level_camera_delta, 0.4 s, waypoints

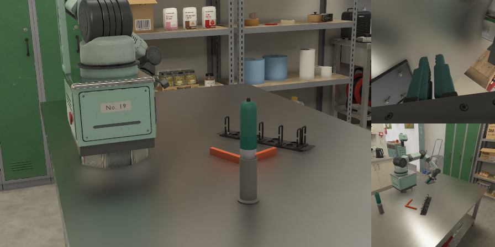R -202 396 1652, -27 73 -62, 15 -61 -78, 10. Camera 449, -1 26 97, 100 3 0

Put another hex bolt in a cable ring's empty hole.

R461502520505458542500
